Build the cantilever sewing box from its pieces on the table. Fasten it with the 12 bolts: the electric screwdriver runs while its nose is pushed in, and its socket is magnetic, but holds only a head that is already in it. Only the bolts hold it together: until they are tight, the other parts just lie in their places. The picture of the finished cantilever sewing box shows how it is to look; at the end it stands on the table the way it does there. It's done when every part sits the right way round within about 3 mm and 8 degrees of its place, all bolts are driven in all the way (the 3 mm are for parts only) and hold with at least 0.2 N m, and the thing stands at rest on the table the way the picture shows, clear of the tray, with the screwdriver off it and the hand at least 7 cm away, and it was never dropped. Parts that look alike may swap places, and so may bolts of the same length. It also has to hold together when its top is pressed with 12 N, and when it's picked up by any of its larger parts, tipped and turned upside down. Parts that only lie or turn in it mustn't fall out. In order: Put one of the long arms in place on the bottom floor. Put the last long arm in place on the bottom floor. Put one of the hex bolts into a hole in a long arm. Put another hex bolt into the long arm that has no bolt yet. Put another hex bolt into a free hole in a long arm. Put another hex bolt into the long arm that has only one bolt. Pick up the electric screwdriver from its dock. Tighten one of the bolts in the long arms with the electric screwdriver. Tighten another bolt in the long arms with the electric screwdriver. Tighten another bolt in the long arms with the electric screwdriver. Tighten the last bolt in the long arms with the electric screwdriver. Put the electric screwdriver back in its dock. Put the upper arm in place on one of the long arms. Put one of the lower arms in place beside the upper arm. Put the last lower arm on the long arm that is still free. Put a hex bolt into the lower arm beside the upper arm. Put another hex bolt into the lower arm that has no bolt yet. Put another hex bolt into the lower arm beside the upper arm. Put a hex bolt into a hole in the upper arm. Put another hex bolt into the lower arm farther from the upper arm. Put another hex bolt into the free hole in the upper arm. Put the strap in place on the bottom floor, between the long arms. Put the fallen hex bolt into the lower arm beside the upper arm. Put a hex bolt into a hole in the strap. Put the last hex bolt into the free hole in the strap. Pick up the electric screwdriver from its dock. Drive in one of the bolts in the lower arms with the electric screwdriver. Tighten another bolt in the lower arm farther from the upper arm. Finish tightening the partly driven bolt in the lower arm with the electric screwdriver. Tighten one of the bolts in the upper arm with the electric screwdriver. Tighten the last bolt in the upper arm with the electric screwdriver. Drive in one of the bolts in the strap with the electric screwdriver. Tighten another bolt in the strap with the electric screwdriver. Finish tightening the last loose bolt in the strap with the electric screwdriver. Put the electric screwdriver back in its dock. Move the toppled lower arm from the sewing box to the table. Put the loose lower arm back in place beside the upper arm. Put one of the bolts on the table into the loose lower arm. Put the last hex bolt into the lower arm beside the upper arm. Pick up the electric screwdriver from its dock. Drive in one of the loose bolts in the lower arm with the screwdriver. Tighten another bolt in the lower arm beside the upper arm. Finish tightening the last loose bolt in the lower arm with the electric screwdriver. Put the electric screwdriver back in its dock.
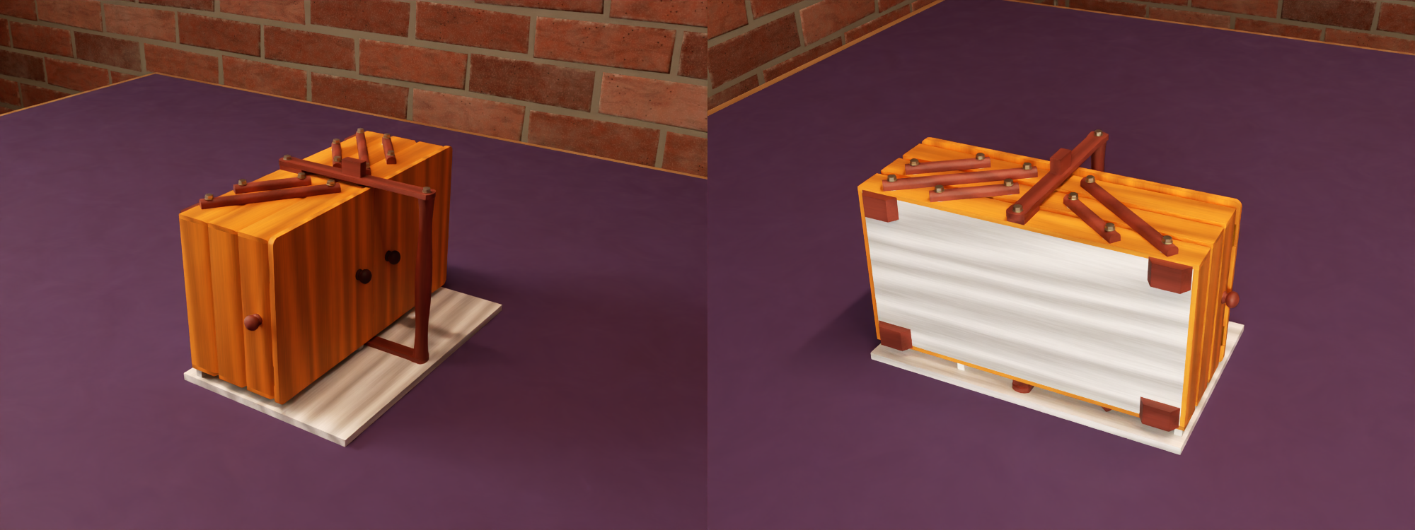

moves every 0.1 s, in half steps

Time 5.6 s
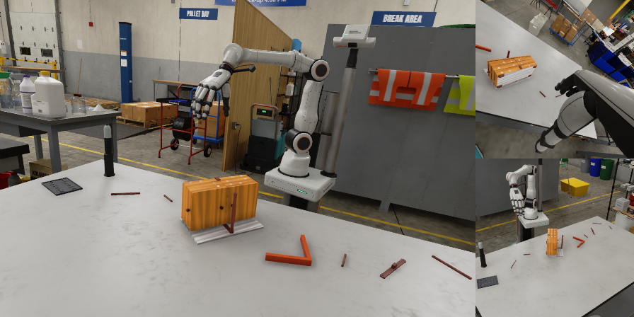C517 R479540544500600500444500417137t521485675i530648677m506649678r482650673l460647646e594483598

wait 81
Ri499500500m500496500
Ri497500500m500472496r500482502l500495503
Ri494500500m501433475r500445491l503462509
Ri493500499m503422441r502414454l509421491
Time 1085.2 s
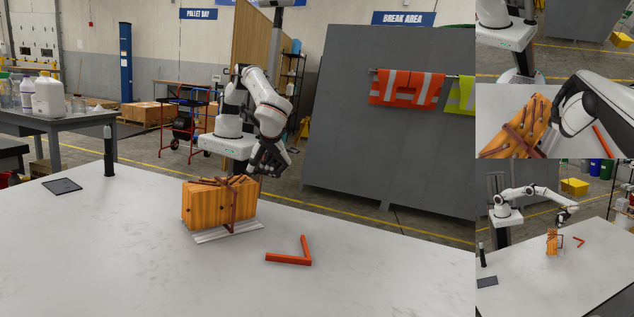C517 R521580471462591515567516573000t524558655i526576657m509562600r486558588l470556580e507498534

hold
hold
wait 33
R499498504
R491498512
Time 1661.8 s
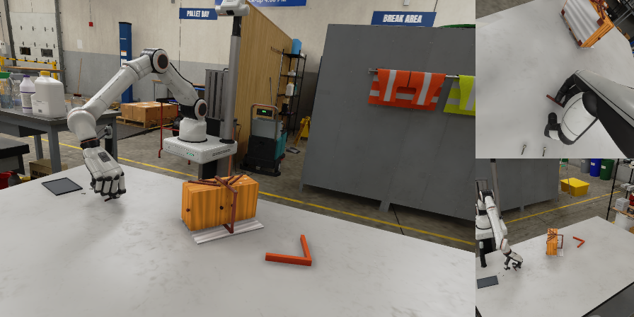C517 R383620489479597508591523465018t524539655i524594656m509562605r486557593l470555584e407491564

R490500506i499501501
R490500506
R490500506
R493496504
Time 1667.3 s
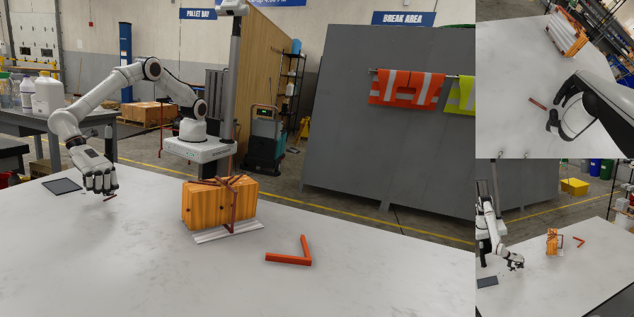C517 R385616480499600499593500464003t525549654i526584657m509562605r486557593l470556584e401500561

R513506536
R516510541
R515518537
R510522525
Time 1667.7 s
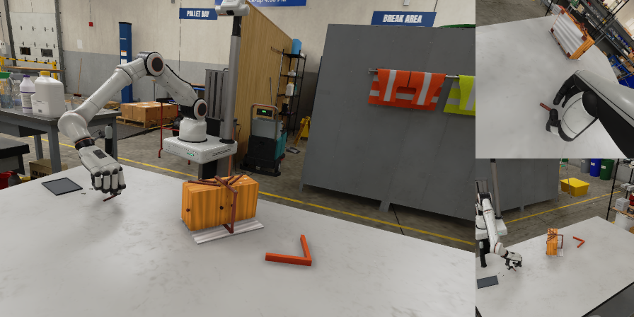C517 R388619487499600499593500464003t525549654i526584657m509562605r486557593l470556584e402495565

R506522516
R502516509
R501510504
R501508502
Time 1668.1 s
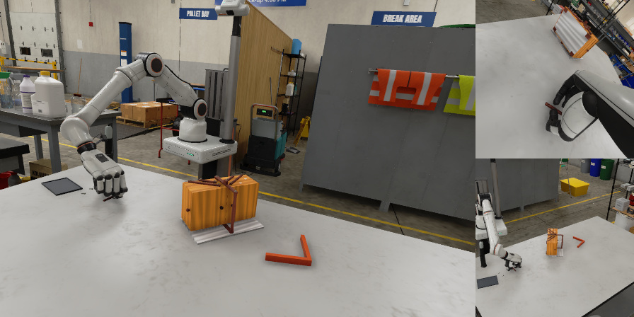C517 R388623489499600499593500464003t525549654i526584657m509562605r486557593l470556584e401496564

R501506502
hold
hold
Ri499500500
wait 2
R499496502
Rt500502500i500499501
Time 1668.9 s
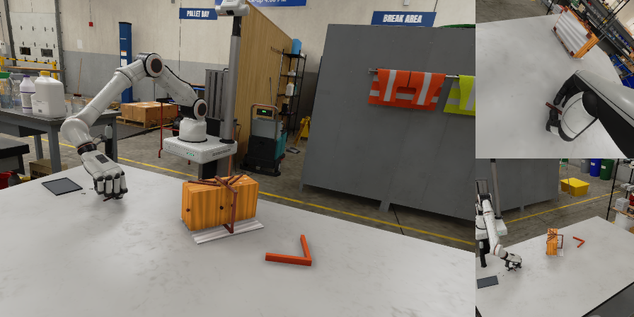C517 R388623489499600499593500464003t525549654i525584656m509562605r486557593l470556584e401496564

R499496502t500505500i501496500
Ri501495500
Rt500504500i501495500
Rt500503500i500495500
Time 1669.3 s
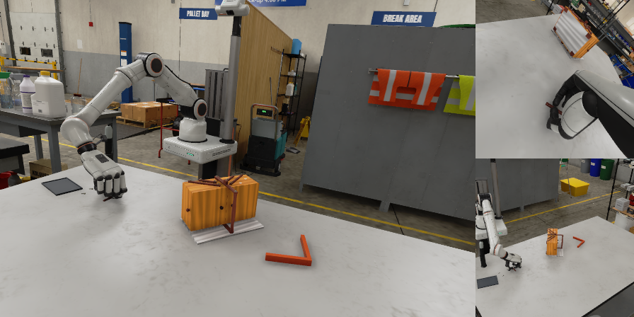C517 R388623489499600499593500464000t525554654i526580657m509562605r486557593l470556584e401496564

Rt500503500i500495500
Rt500503500i500495500
Rt500500499i500498499
Rm500500497r500500497l500500498
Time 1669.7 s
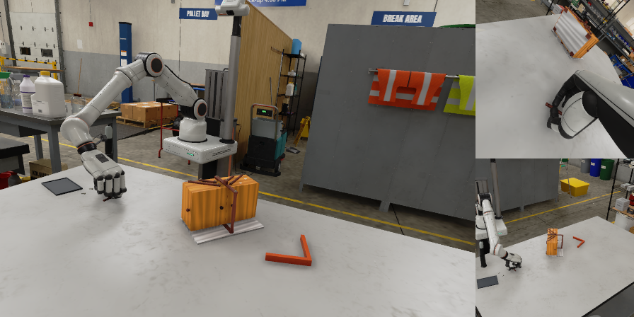C517 R388623489499600499593500464000t525554655i526578658m509561605r486557593l470556584e401496564

Rm500500496r500500496l500500497
Rt500503499i500497498m500500496l501500496
Rm500500496r500501497l501501497
hold
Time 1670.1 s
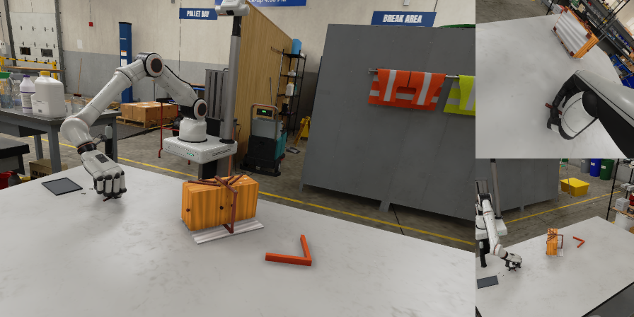C517 R388623489499600499593500464000t524554655i526577657m509562601r486557589l470556581e401496564

hold
hold
hold
Rr499500499
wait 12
R500496500m500500499
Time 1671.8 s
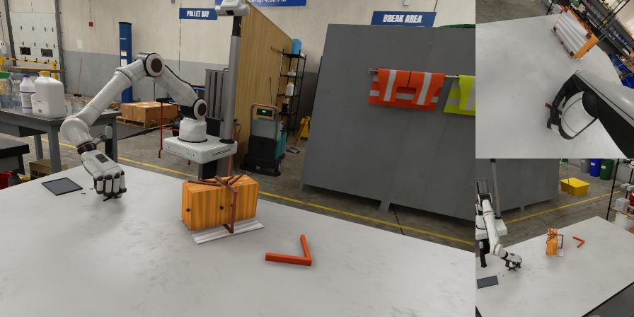C517 R388623489499600499593500464000t524554655i526577657m509562599r485558588l470557579e401496564

R502484501r500501499l500500499
R504470501i501497499m500501498r500501498l500500498
R517460498502500501500
R534458494504498501500m500500498
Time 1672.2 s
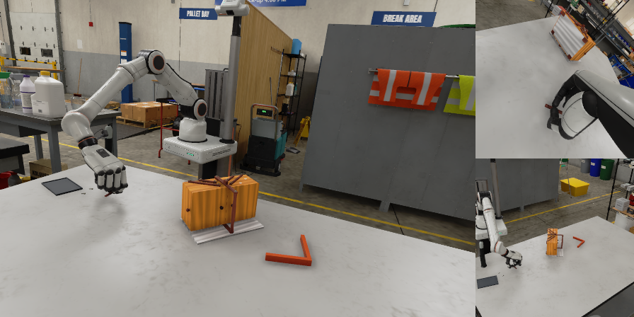C517 R391616488499600500593501464000t524554655i527577657m509563597r486559586l470557578e403493565

R554458491503496503500t501504498r500500499
R565456490503496505500
R575452490503496505500
R579448491503496503500
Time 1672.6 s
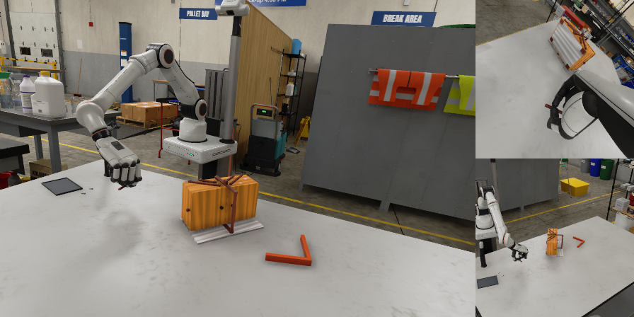C517 R405607486495600502594505467000t524554655i527577657m509562596r486558585l470557577e412485567

R581446490503496503500
R583446490503498503500
R583446492501498502500
R582448494
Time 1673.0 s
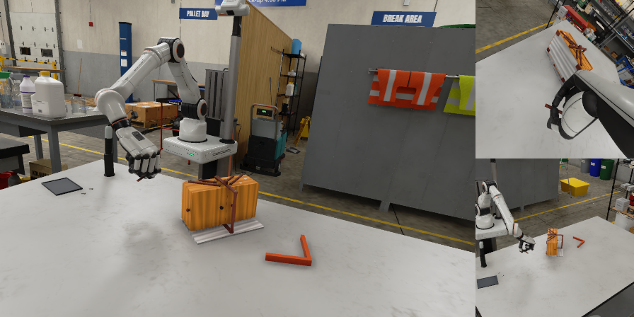C517 R421597484492600504595508469000t524554655i527577657m509562596r486558585l470557577e423478571

R584450493500500500500
R586452493501500502500
R590452494t501503499
R590454496500502500500
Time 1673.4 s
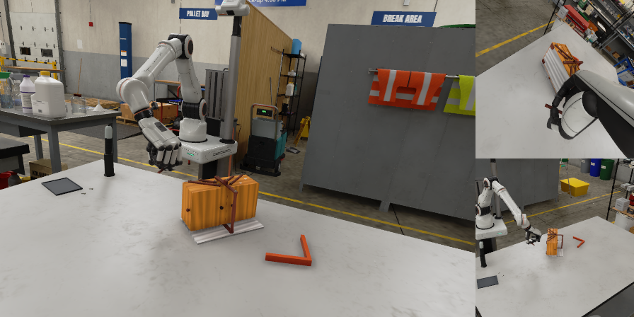C517 R443585482490599505595511469000t524554655i527577657m509562596r486558585l470557577e432473575

R593458493
R591462491498502499500
R589468490498504499500
R591470492498504499500
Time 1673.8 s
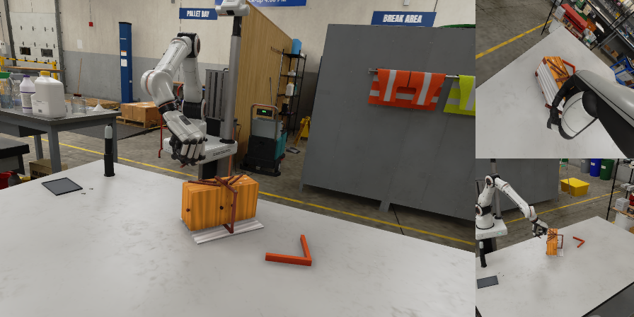C517 R463578479489599505594512467000t524554655i527577657m509562596r486558585l470557577e440471578

R591476492500504500500
R595482492500504500500
R597490492498504499500
R597494494498506501500
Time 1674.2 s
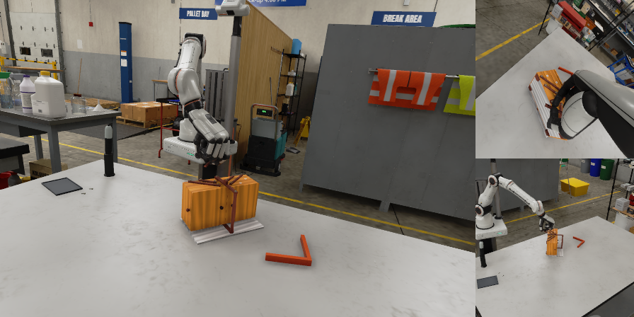C517 R484575477488599506592513464000t524554655i527577657m509562596r486558585l470557577e447471577

R594500495498506501500
R593506493496504499500
R586512495496504499500
R580514496496504499500
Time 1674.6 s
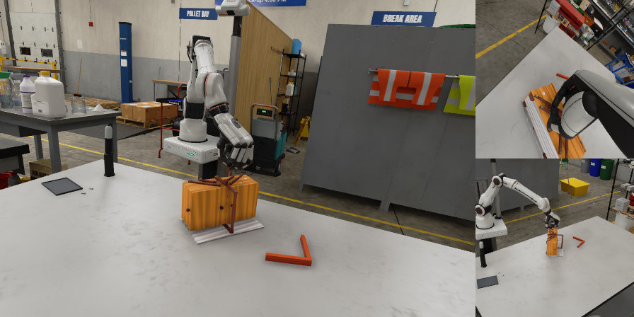C517 R502576475487599505591514460000t525554655i527577657m509562596r486558585l470557577e455473575

R566520499
R549524500496502499500
R528528503
R510530503
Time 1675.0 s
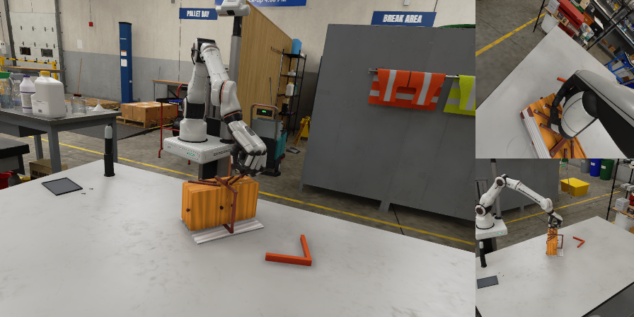C517 R514582475487599504590514459000t525554655i527577657m509562596r486558585l470557577e460476573

R498520501
R496506501
hold
hold
hold
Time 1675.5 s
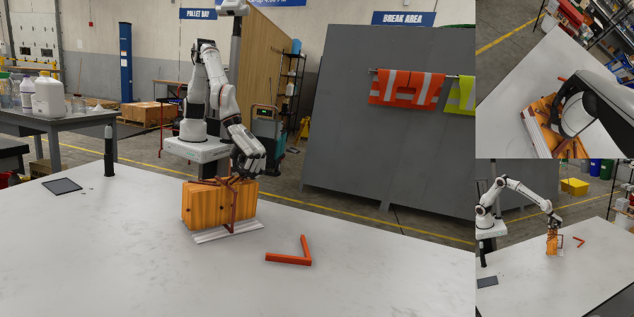C517 R514584475487599504590513459000t525554655i527577657m509562596r486558585l470557577e460476572

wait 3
R499498502
hold
R499502502500504500500
R499508502500510500500
R499510502500510500500
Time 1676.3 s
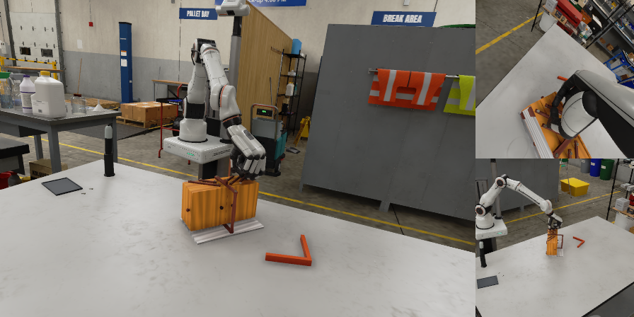C517 R514585475487599504589513457000t525554655i527577657m509562596r486558585l470557577e460476572

R499508502
R498504501
Ri500497498
hold
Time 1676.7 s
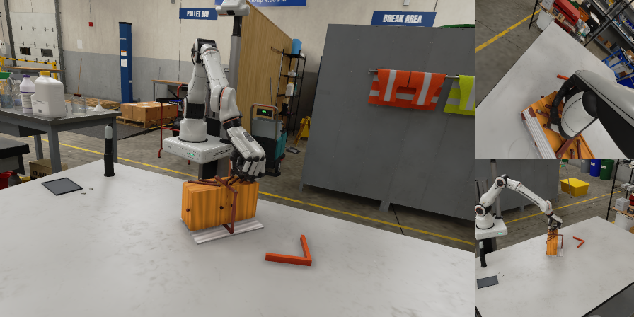C517 R514586475488599505588513454000t524554655i527577657m509562596r486558585l470557577e460476572

hold
Rt501504498
hold
hold
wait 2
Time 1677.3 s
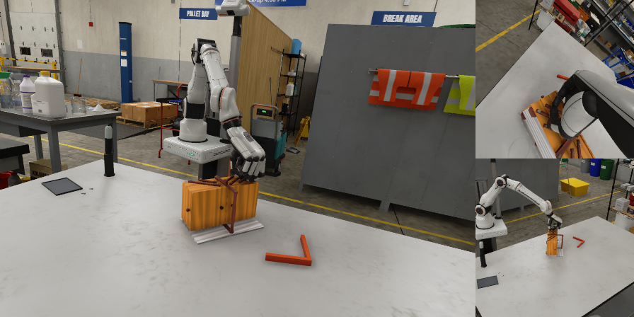C517 R514586475488599505588513454000t525553655i526576656m509562596r486558585l470557577e460476572

hold
Ri500498499
Rt500502499i500499500
Rt500499500i500501500
R499496502
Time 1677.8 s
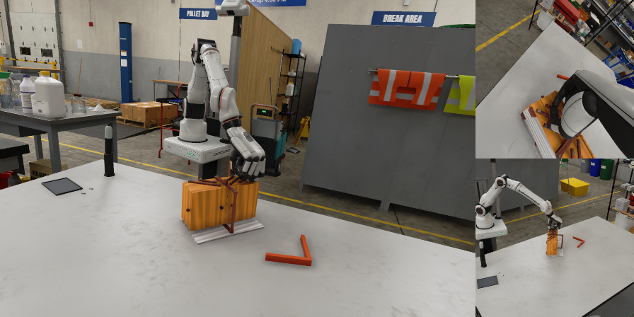C517 R514586475488599505588513454000t524553655i526577656m509562596r486558585l470557577e460476572

R499492502
R498482499t500499500i500502500m500500501r500500501
R497474497t500495499i499507500m500500503r500500503l500499502
R492472490t500496499m500498505r500501504
